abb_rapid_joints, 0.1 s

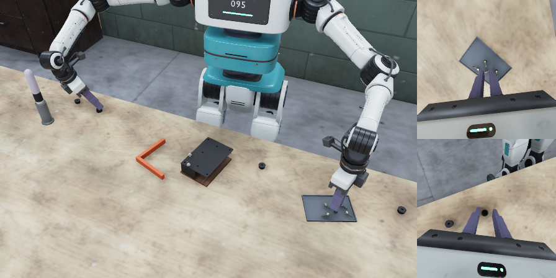R joints 64 79 -86 75 -76 90 -150, 309 -516 42, -34 25 -90, 60 80 0, 36. L joints 60 48 -62 65 -110 87 -103, 541 415 42, 0 0 -100, -90 43 0, 14. Torso joints 359. Base. Camera 1271 244 918, -70 -22 -68, -29 96 -1
T_ROB_R: MoveAbsJ [63.6,78.7,-85.6,74.9,-76.1,89.5,-150.3], vmax, fine, tool0;
T_ROB_R: g_MoveTo 35.7;
T_ROB_L: MoveAbsJ [60.5,48.5,-61.5,65.4,-109.6,87.0,-103.2], vmax, fine, tool0;
T_ROB_L: g_MoveTo 14.0;
Set_torso [358.6];
Set_base [0.0,0.0,0.0];

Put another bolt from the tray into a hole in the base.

T_ROB_L: MoveAbsJ [60.1,48.6,-61.6,66.5,-109.6,87.0,-102.3], vmax, fine, tool0;
